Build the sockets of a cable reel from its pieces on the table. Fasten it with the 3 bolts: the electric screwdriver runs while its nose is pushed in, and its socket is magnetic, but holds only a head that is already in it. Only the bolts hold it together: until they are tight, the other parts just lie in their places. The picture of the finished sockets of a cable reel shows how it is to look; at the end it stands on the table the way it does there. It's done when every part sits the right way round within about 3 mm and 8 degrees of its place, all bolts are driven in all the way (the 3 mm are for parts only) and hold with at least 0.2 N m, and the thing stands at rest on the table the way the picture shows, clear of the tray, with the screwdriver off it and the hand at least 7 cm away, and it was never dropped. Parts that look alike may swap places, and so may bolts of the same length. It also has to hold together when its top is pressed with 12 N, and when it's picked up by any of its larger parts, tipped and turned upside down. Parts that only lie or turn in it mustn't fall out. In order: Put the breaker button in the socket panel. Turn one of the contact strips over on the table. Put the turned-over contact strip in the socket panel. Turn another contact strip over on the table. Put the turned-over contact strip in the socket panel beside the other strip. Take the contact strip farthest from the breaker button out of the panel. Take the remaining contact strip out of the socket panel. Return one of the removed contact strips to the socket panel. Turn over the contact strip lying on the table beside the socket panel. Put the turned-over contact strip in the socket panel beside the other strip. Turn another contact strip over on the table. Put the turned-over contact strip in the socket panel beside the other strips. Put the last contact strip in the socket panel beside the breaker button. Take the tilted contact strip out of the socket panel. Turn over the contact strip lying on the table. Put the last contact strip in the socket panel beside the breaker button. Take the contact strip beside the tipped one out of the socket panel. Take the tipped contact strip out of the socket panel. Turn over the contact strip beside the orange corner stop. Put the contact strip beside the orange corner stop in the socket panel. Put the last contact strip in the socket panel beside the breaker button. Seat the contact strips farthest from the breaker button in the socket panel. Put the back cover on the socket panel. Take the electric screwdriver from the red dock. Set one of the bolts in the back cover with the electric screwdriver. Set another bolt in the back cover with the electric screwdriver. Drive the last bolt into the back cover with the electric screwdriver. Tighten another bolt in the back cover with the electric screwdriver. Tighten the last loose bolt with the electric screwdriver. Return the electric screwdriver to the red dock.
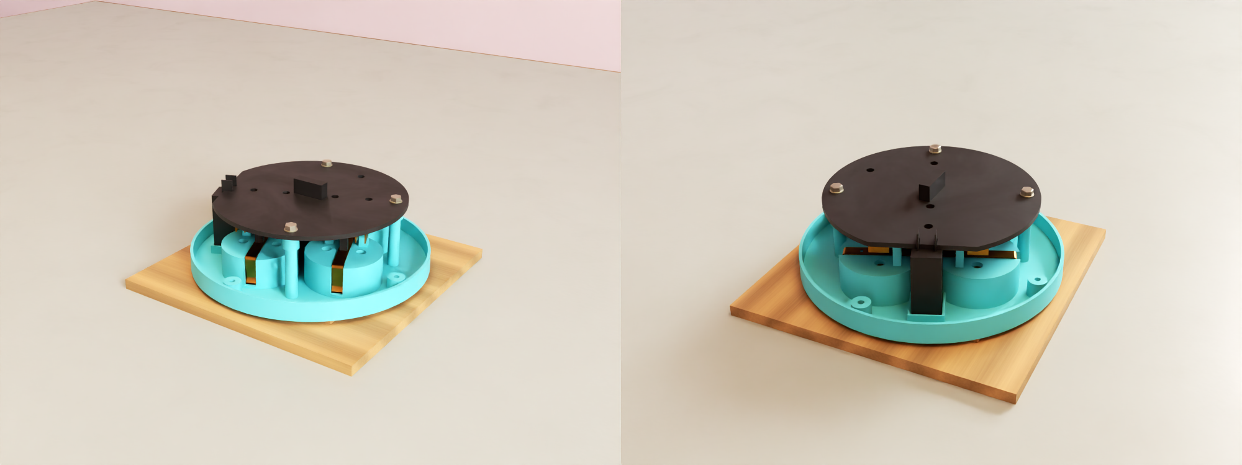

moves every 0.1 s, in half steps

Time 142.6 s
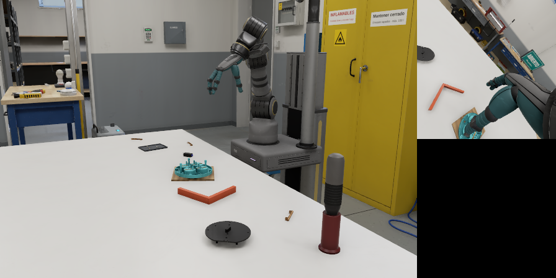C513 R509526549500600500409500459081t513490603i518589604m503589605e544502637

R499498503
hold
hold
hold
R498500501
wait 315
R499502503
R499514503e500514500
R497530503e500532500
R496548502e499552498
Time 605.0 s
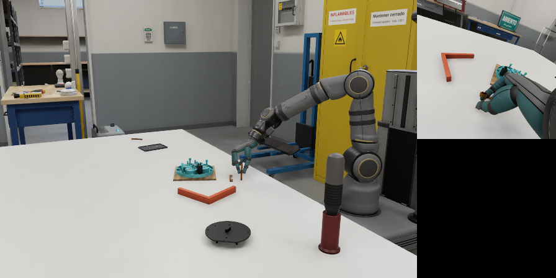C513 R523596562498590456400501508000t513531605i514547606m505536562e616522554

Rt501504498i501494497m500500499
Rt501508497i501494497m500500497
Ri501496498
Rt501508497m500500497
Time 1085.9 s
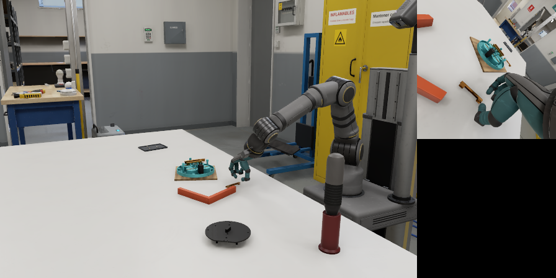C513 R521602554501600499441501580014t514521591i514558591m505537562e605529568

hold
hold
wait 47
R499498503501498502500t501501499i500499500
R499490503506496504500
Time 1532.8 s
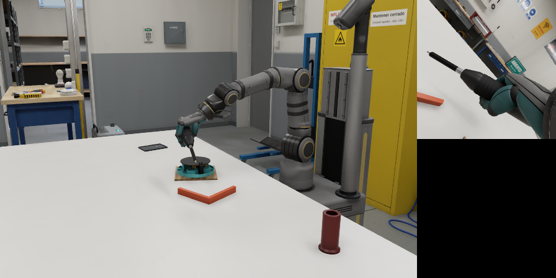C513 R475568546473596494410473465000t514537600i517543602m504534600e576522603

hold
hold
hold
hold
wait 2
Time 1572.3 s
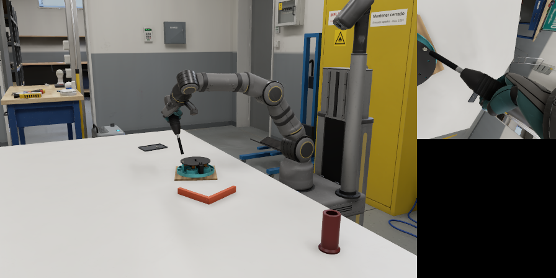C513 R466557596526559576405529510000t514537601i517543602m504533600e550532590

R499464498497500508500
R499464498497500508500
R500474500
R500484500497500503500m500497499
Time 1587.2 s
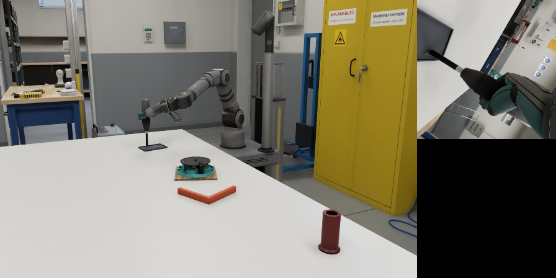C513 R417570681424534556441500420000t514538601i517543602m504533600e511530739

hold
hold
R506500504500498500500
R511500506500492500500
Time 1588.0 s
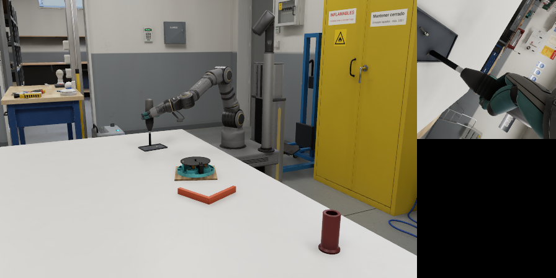C513 R421570682420534549448500414000t514538601i517543602m504533600e514527743

R519500510499484498500
R519498510500484500500
R519498510500484500500
R520498511499486498500
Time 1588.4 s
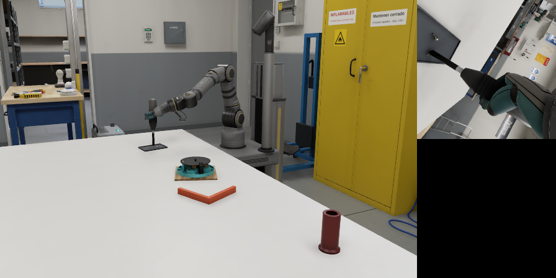C513 R424570683415534541457500410000t514538601i517543602m504533600e518525748

R520500511499486498500
R520498511499486498500
R521498509500484500500
R521498509500484500500
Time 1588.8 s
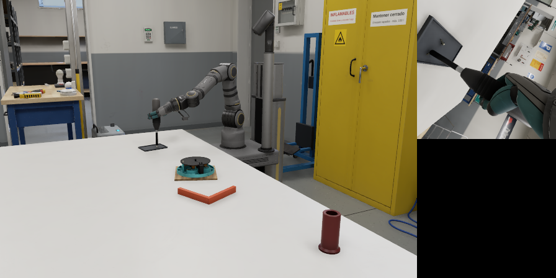C513 R428570684412534534464500407000t514538601i517543602m504533600e521523752

R519500510499484498500
R517498510499486498500
R515498511
R513500512
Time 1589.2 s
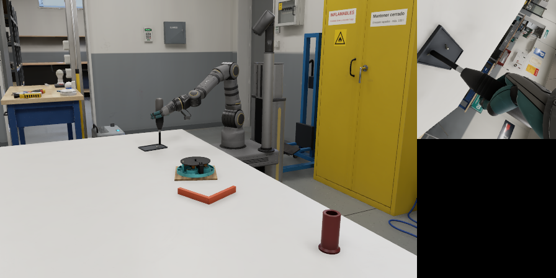C513 R431570686410534527471500404000t514538601i517543602m504533600e524522756

R512500513500498500500
R510500513
hold
R500498504
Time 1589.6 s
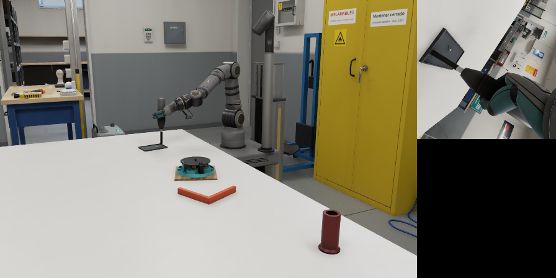C513 R432570687410534526472500404000t514538601i517543602m504533600e526522758

R498498501501500497500
hold
hold
hold
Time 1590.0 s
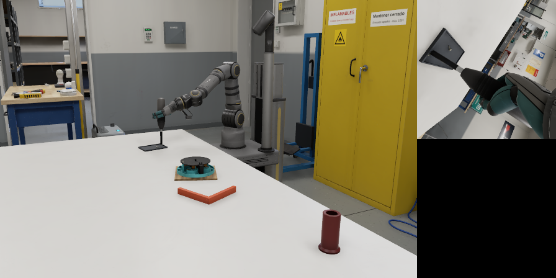C513 R432570687410534526472500404000t514538601i517543602m504533600e525522758

hold
hold
hold
hold
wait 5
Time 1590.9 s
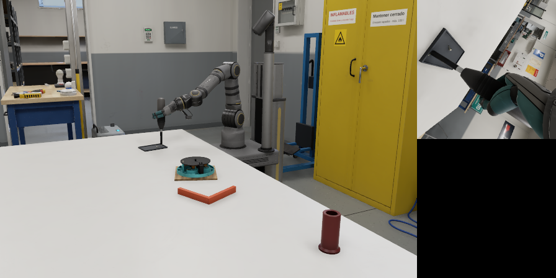C513 R432570687410534526472500404000t514538601i517543602m504533600e525522758

Rt505528483
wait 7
Rt505528482
hold
hold
hold
hold
R499490498502500499500
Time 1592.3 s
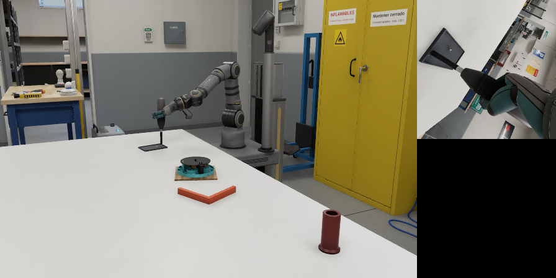C513 R432570687410534526472500404000t514538601i517543602m504533600e525522758

R500478494507500501500
R503476471524498505500
R510482446541498509500
R517496424557496512500
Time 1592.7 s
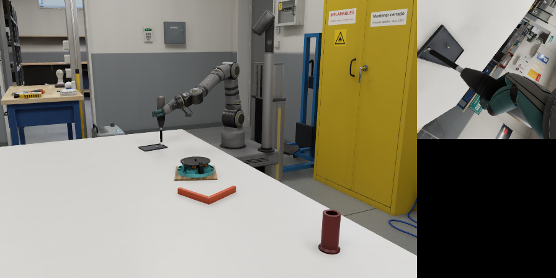C513 R432567683409528529472510404000t514538601i517543602m504533600e524523756

R520506416562496514500
R521514420564496515500
R522520426564496515500
R519528430566496514500
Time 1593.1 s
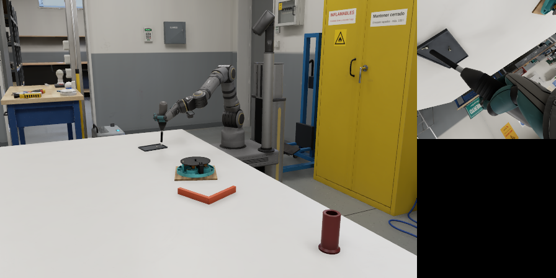C513 R436569670406508534472541413000t514538601i517543602m504533600e518526744

R518536432566496514500
R514544434564496515500
R515550440564496515500e472556421
R512554450560498515500
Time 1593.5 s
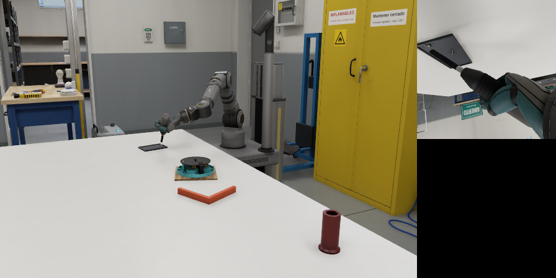C513 R439575658406487532468568434000t514538601i517543602m504533600e514534730

R512556461555498512500
R508550473538498508500
R504538488521498504500
R500522496
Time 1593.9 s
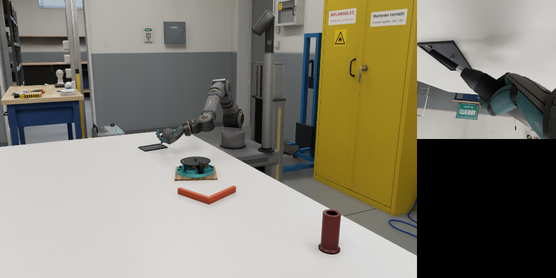C513 R441584652407473526464580453000t514538601i517543602m504533600e512542721

R498510501t505528483
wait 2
Ri499477486
hold
Rt505528482
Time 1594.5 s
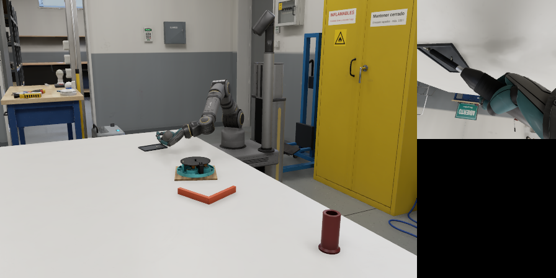C513 R440585652407473525464581453000t514538601i517543602m504533600e511543720

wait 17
Rt505528483
hold
hold
hold
hold
hold
Ri499477485
hold
hold
R499500503502500499500
R500506504503500501500
R499510507
R500508511
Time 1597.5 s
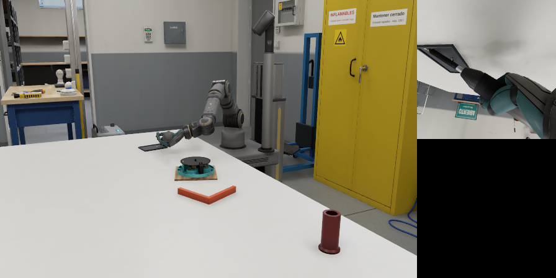C513 R441586653407472525463581454000t514538601i517543602m504533600e511543720

R497502514
R495498515
R493498516
R492498516
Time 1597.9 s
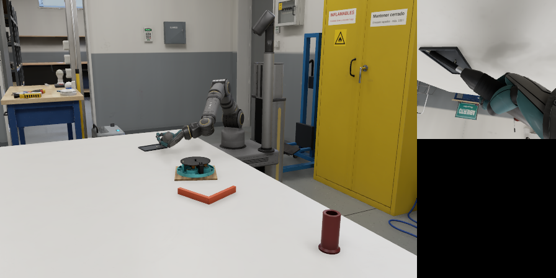C513 R440587655407472525463581454000t513538601i517543602m504533600e511542721

R493498514499502498500t505528482
hold
Rm500499500
hold
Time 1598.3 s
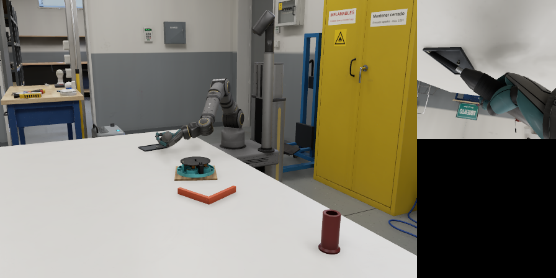C513 R439587656407472525463581455000t513538601i517543602m504533600e511541722

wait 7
R500498504
hold
R500498504499500498500
R497498503503496490500
R497500503503492481500
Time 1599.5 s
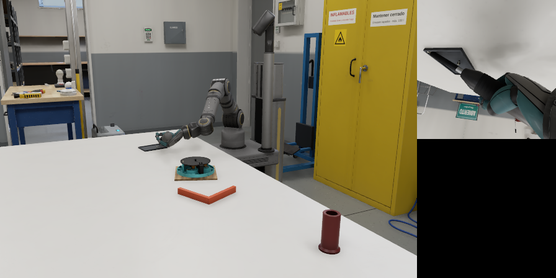C513 R439587656407473525464582455000t513538601i517543602m504533600e511541722

R496502502505490476500
R498504501507488474500
R496504502507488474500
R496504502506488472500
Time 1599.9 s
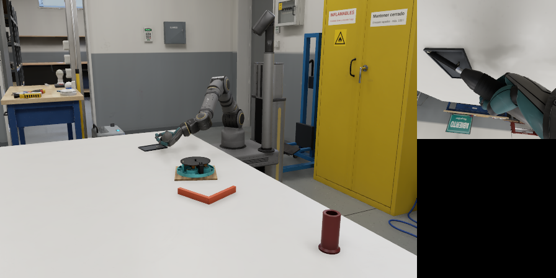C513 R439588656403485518478587456000t513538601i517543602m504533600e510538726

R498502501506488472500
R498502501506488472500
R498504501508488471500
R498504501506488472500
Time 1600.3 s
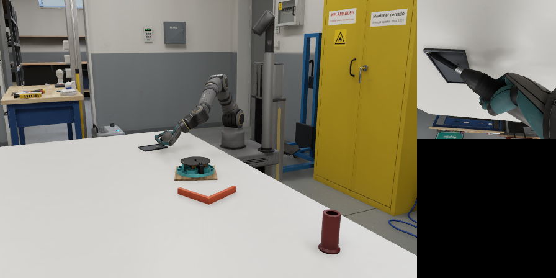C513 R439589655401499511495591459000t513538601i517543602m504533600e509537729

R498504501506488472500
R498504501506488472500
R498504501506488472500
R498504501506488472500
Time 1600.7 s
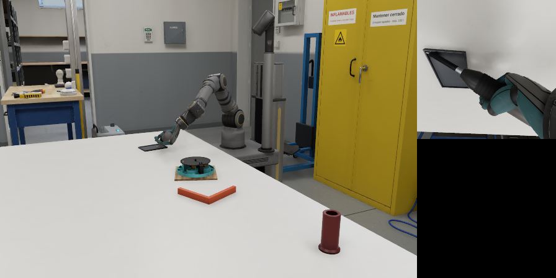C513 R439591655401514505511592463000t513538601i517543602m504533600e506536731

R498504501506486472500
R498504501506486472500
R500506500506488472500
R501504502506488472500
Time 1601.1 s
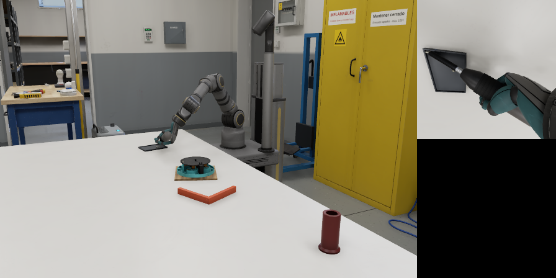C513 R439592654404529498528590468000t513538601i517543602m504533600e503537733

R501504502508488471500
R501504502506488472500
R501506502506488472500
R501504502506488472500
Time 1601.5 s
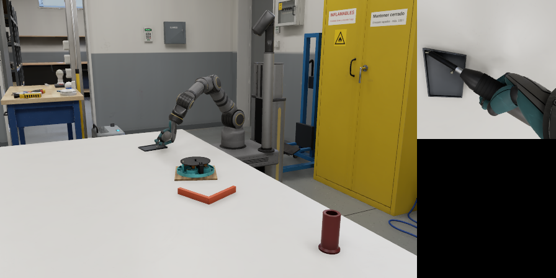C513 R440594654410543493543586474000t513538601i517543602m504533600e499539733

R501504502506488472500
R502504504506486472500
R502504504506488472500
R502504504507488474500
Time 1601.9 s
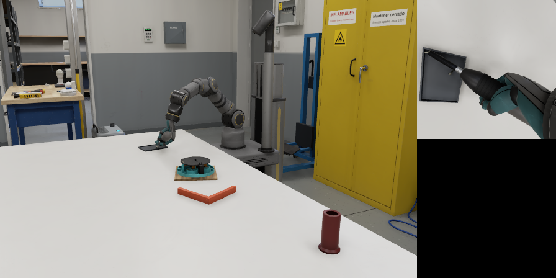C513 R440595653418556489557580481000t513538601i517543602m504533600e495542732

R501504502505492481500
hold
hold
hold
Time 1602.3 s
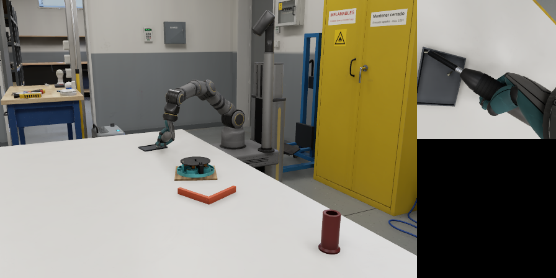C513 R441596653423563488564575485000t513538601i517543602m504533600e493545731

R500498504
Rm500498499e512492497
hold
hold
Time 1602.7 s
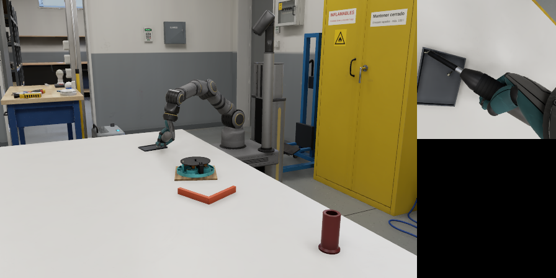C513 R441596653423563488564575485000t513538601i517543602m504533600e494544730

hold
hold
hold
hold
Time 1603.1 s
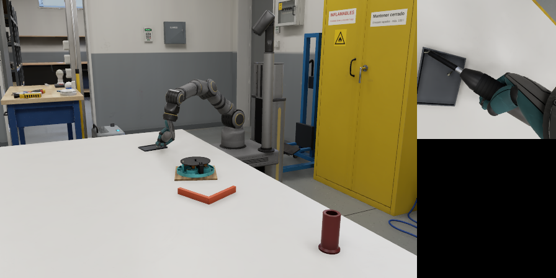C513 R441596653423563488564575485000t513538601i517543602m504533600e494544730

hold
hold
hold
hold
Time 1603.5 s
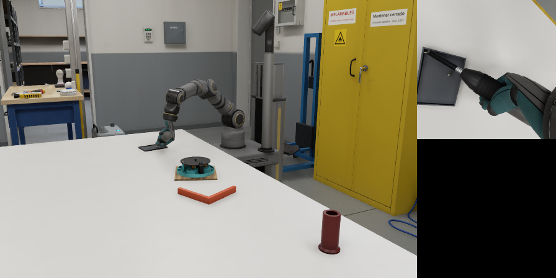C513 R441596653423563488564575485000t513538601i517543602m504533600e494544730

hold
hold
hold
hold
hold
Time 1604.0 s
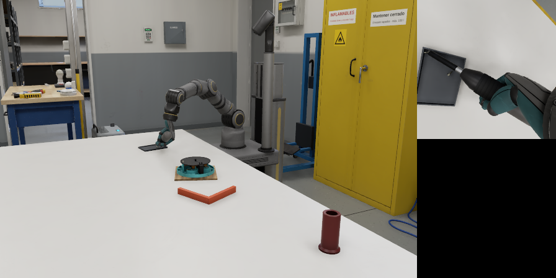C513 R441596653423563488564575485000t513538601i517543602m504533600e494544730

hold
hold
hold
hold
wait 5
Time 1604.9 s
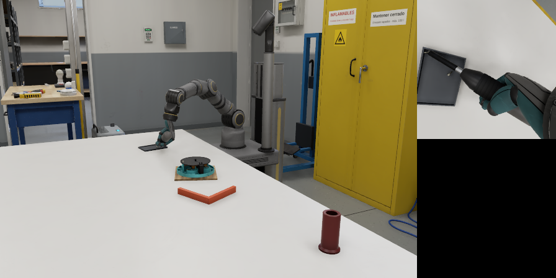C513 R441596653423563488564575485000t513538601i517543602m504533600e494544730

Rm500499500
hold
hold
Rt506528482
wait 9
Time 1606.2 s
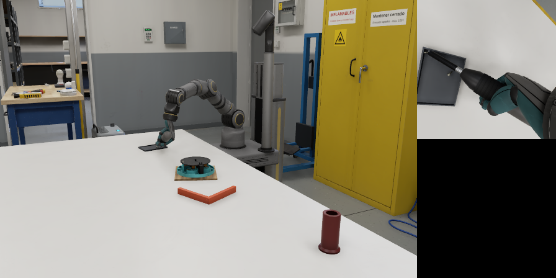C513 R441596653423563488564575485000t513538601i517543602m504533600e494544730

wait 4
R502500504
R502500506
R502498506496504506500m500498499
R500496504495508515500
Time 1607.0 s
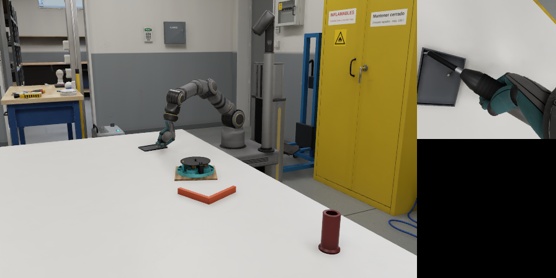C513 R441596653422561488563576484000t513538601i517543602m504533600e495543731

R500494504494510522500
R499494503493512525500
R499494503491512525500
R499494503491514525500
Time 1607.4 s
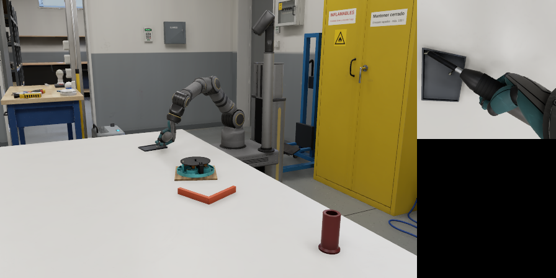C513 R440595653413549491550584477000t513538601i517543602m504533600e499540732

R499494503493512525500
R499494503493512525500
R499494503493512525500
R500494504491514525500
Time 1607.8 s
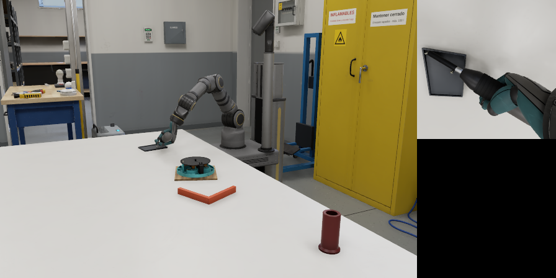C513 R439593654407535496535589471000t513538601i517543602m504533600e503537732

R500494504491514525500
R500494504491514525500
R498492505493512525500
R498494505493512525500
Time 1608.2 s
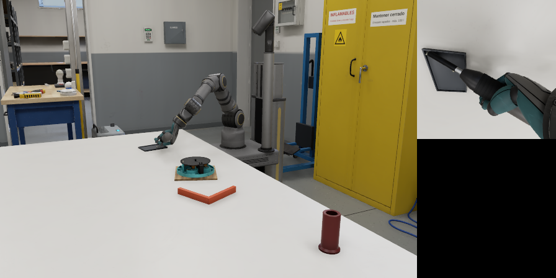C513 R439592654402521501519592465000t513538601i517543602m504533600e507536731

R498494505493512525500
R498494505491514525500
R498492505491514525500
R500492504492514527500
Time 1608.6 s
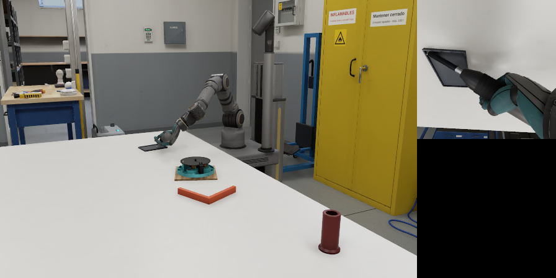C513 R438591655401506508503592460000t513538601i517543602m504533600e510536729

R502494504492512527500
R502494504493512526500
R502494504493512525500
R500494504493512525500
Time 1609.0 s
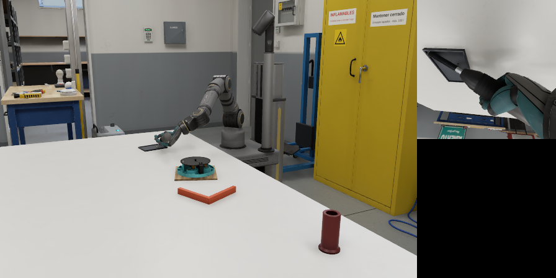C513 R438589656401491515486589457000t513538601i517543602m504533600e512537726

R500494504491512525500
R500494506491512525500
R502492504491512525500
R500492506493512525500
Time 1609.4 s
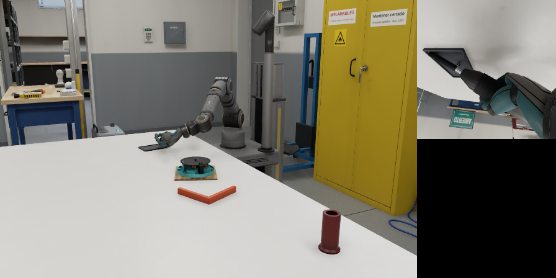C513 R438588656405477522470584455000t513538601i517543602m504533600e514539723

R500494504494510517500
hold
R501498502m500499500
hold
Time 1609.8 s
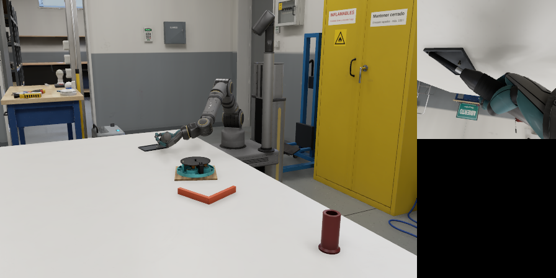C513 R438587657407472525463581455000t513538601i517543602m504533600e515541720

hold
hold
Re509500496
hold
hold
